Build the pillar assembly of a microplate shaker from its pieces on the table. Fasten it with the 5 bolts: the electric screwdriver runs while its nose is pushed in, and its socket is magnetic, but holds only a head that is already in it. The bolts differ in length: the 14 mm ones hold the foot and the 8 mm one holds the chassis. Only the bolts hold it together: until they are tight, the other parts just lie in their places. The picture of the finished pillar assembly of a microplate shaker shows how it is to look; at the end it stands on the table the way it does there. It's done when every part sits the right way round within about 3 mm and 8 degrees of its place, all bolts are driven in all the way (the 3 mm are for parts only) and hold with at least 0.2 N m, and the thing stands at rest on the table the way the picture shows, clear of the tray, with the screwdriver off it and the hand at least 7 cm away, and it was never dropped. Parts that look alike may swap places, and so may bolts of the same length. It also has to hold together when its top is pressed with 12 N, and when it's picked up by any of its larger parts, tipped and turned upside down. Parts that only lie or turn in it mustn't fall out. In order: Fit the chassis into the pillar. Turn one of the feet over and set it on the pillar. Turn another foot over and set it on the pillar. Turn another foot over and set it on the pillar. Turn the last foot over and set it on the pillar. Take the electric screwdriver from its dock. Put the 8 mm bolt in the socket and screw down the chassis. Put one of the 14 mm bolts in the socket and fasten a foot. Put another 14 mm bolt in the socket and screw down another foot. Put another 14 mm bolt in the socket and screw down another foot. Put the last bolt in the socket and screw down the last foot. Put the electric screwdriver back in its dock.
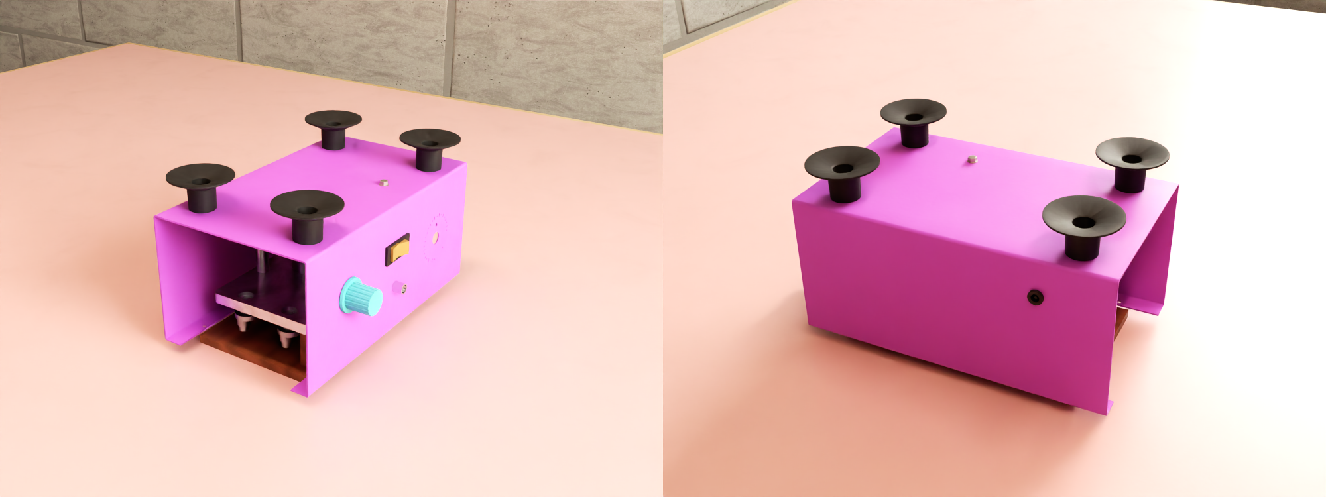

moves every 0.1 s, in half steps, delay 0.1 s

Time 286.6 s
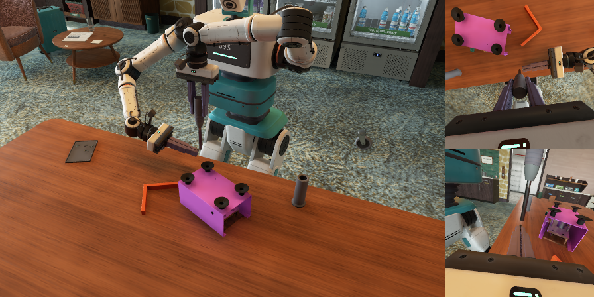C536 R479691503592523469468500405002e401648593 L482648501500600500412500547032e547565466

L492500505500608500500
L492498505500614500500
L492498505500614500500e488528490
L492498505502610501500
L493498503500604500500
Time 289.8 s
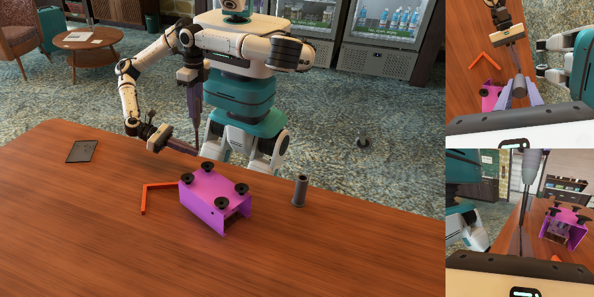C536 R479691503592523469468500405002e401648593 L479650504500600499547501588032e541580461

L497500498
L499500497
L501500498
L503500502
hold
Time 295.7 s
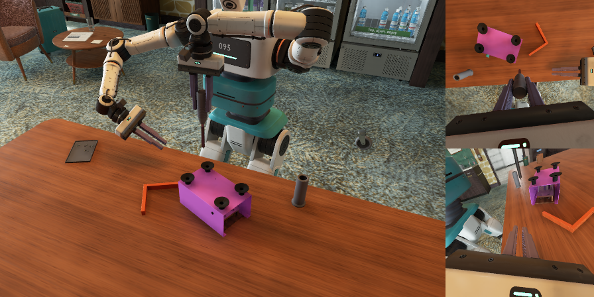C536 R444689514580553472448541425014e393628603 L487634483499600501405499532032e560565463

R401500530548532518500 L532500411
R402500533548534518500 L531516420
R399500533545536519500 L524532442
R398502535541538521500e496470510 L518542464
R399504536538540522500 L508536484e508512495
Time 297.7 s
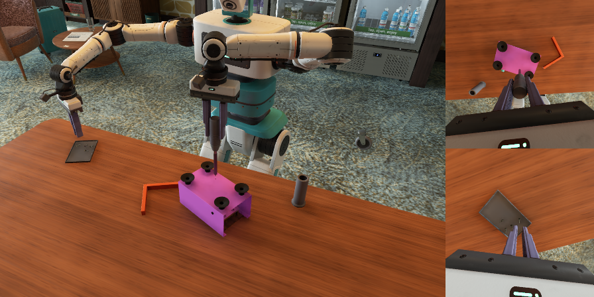C536 R353698543500600500435500576014e391613606 L496642458500600500405500532032e572574458

hold
hold
hold
hold
hold
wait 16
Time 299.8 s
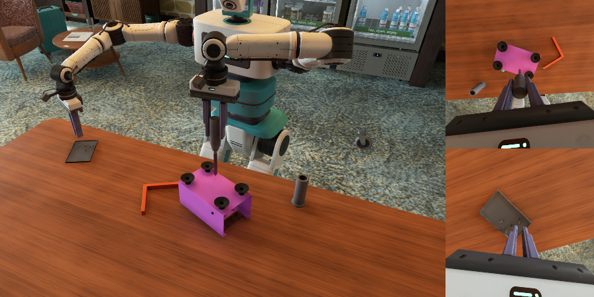C536 R354698543500600500435500576014e391613606 L496642458500600500405500532032e572574458

hold
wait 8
L501502503
L501506503
L499508502
L499506502
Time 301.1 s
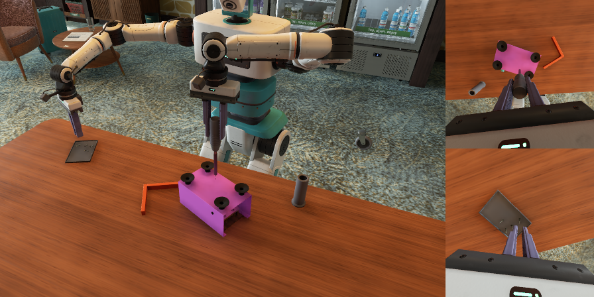C536 R354698543500600500435500576014e391613606 L497643459500600500405500532032e572574458

L501508503
L502508501
L502506501
L500504500
L500504500
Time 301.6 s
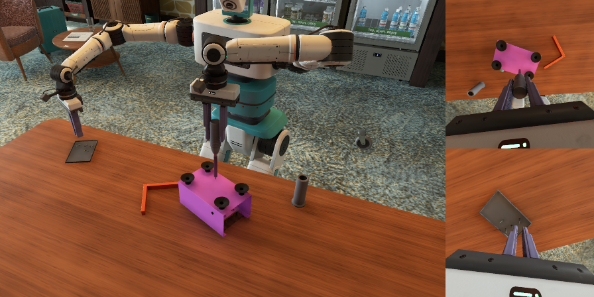C536 R354698543500600500435500576014e391613606 L497645459500600500405500532032e572575458

L498502499
hold
L500500500
hold
L500498500
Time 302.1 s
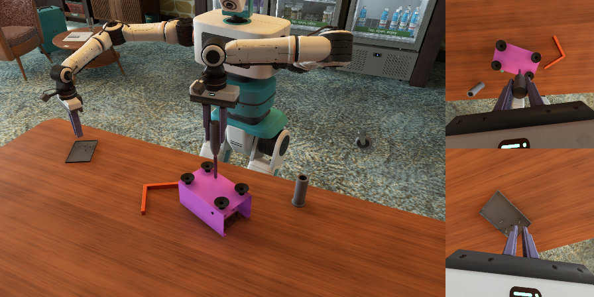C536 R354698543500600500435500576014e391613606 L496646459500600500405500532032e572575458

hold
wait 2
L500500500
L500502500
L499504502
hold
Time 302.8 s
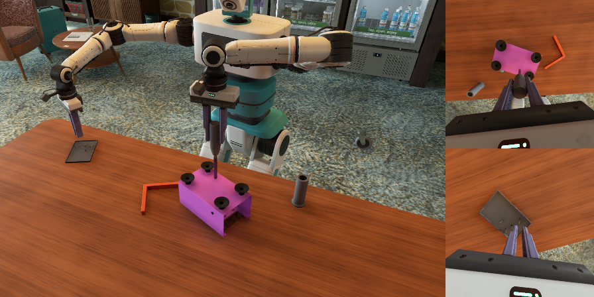C536 R354698543500600500435500576014e391613606 L496646459500600500405500532032e572576458

hold
L500502500
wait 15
L500504500
L502506501
L502508501
L500508500
L500508500
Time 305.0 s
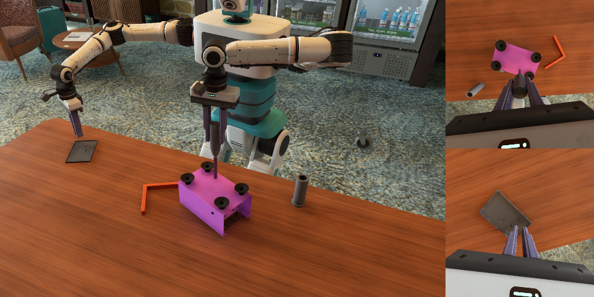C536 R354698543500600500435500576014e391613606 L497647459500600499405500532032e572576457

L502508501
L502508501
L500508500
hold
hold
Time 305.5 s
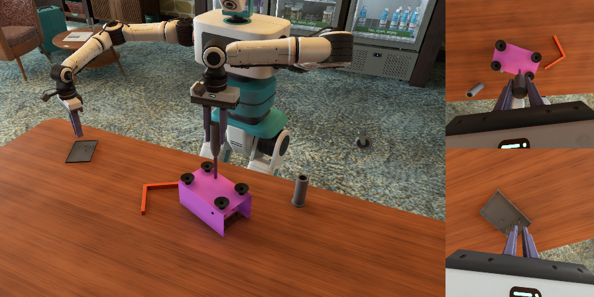C536 R354698543500600500435500576014e391613606 L497647459499600499405500532032e572576457

L500508500
hold
L500508500
hold
hold
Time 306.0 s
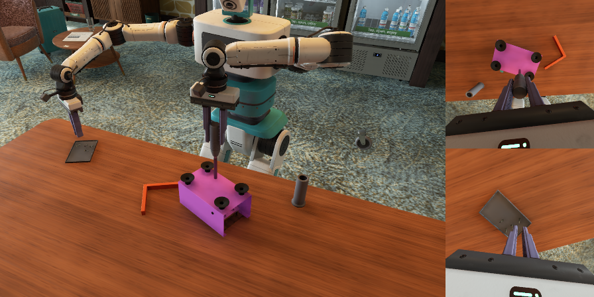C536 R354698543500600500435500576014e391613606 L496647459500600499405500532032e572576457

hold
hold
hold
hold
hold
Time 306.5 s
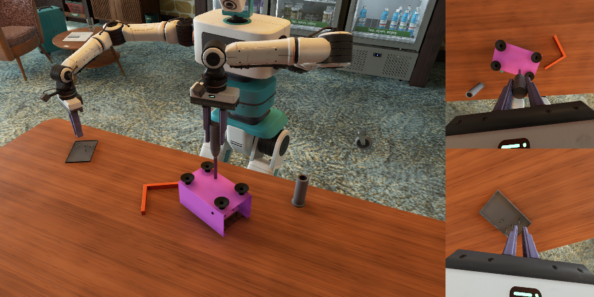C536 R354698543500600500435500576014e391613606 L496648459500600499405500532032e572576457

hold
hold
hold
hold
hold
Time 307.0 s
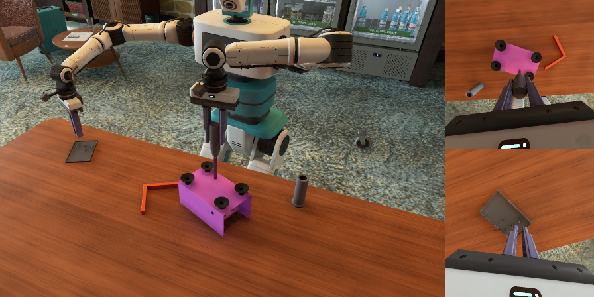C536 R354698543500600500435500576014e391613606 L496648459500600499405500532032e572576457

hold
hold
hold
L501508498
hold
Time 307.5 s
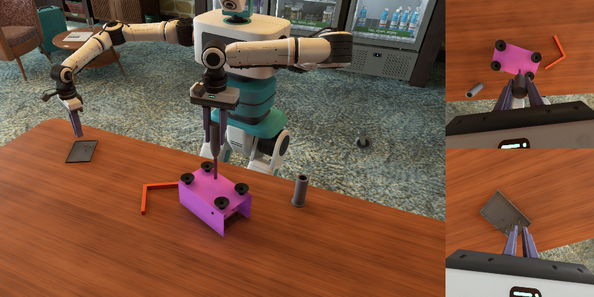C536 R354698543500600500435500576014e391613606 L496648459500600499405500532032e572576457

L498506499
L500506500
hold
hold
hold
